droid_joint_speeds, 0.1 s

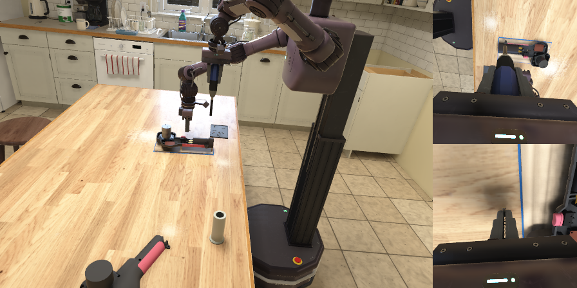R joints 62 15 -81 52 -74 -22 120, 548 -102 46, 0 0 -100, -4 100 0, 2. L joints 125 27 -110 111 -72 28 88, 433 70 366, 1 -6 -100, 100 8 0, 32. Torso joints 802. Base. Camera 411 1257 725, -1 -88 -48, -100 -4 9

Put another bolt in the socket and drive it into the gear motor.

[0.00, 0.00, 0.00, 0.00, 0.00, 0.00, 0.00, 1.00, 0.00, 0.00, 0.00, 0.00, 0.00, 0.00, 0.00, 1.00, 0.000, 0.000, -0.001, -0.39]
